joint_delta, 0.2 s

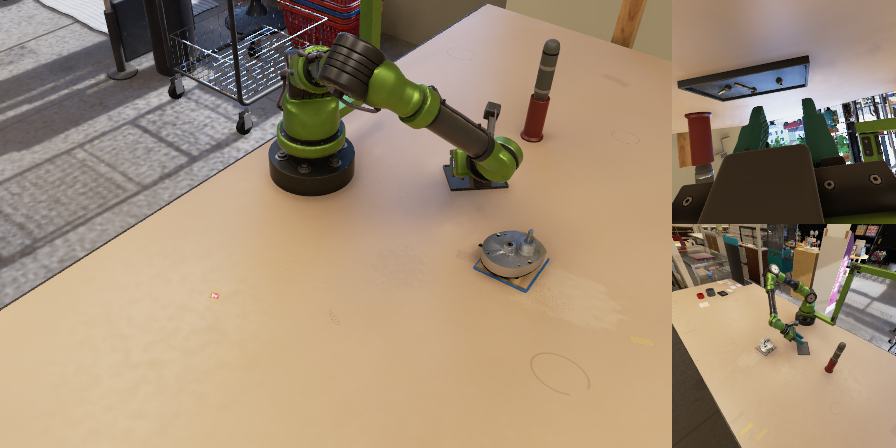R joints 40 57 58 116 -21 68 43, 253 159 48, -55 56 -62, -71 -70 0, 36. Camera 749 -820 841, -48 57 -66, 77 64 0

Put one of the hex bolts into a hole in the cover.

R499502498500499498500480
